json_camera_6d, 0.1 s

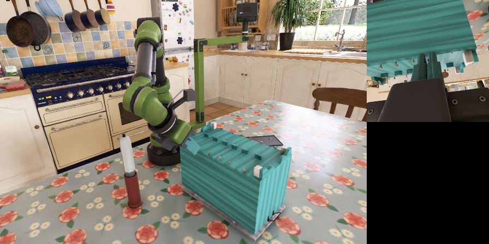R 25 69 593, 51 53 68, -66 -27 70, 6. Camera 500, -5 -92 -39
{"arm": {"position": [0.025, 0.069, 0.593], "rotation": [-0.551, 0.806, -0.216, -0.663, -0.266, 0.700], "gripper": 0.006}}

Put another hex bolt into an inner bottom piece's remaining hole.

{"arm": {"position": [0.027, 0.069, 0.595], "rotation": [-0.551, 0.806, -0.217, -0.664, -0.265, 0.700], "gripper": 0.000}}
